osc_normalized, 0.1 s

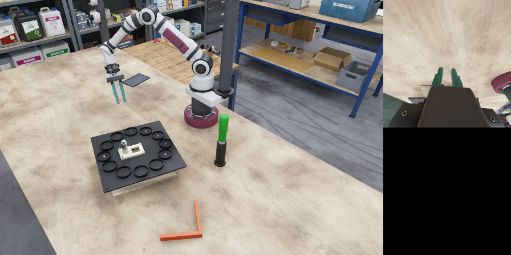R 279 -276 95, 10 41 -91, -94 34 5, 20. Camera 798 796 810, -54 -58 -61, -74 67 1

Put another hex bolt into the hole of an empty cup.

[-0.091, -0.104, -0.023, -0.057, 0.020, -0.022, 0.49]
